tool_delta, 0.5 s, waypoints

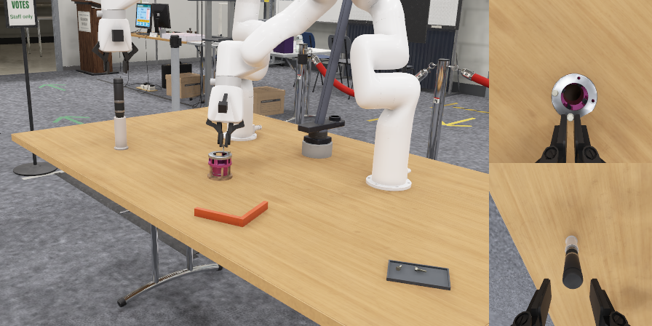R -411 235 1818, 0 100 -1, 91 0 41, 50. L -50 406 1571, -5 95 -30, -100 -3 8, 8. Camera 510, 1 29 96, 100 -2 0

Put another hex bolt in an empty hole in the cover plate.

R500500500 L503500502500500500492
